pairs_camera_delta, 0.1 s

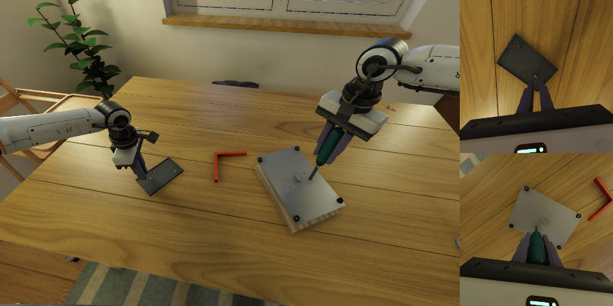R 265 5 528, 0 65 76, -62 -60 51, 31. L -307 75 667, -7 65 76, 8 76 -64, 14. Base. Camera 1358, 0 -65 -76

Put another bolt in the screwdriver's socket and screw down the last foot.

R: position x=+0 y=+0 z=-1 grip=-30 | L: position x=-10 y=-2 z=-5 rotation rx=-0.1 ry=-1.0 rz=+0.9 grip=-5 | base forward=+0 left=+0 turn_left=+0.0
